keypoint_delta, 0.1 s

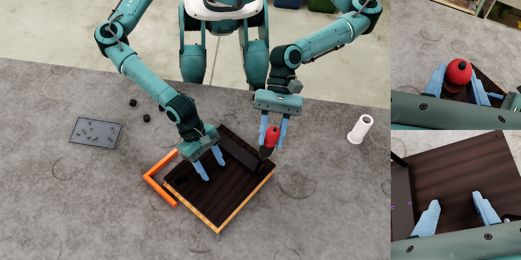R 54 1004 514, 42 80 -43, -71 0 -71, 56. L 187 830 499, -17 55 -82, -98 -7 16, 34. Base. Camera 1830, 0 84 54, 100 0 0

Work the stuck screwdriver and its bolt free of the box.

R497516499494506503493505504 L495504505526500494479495502 B500500500
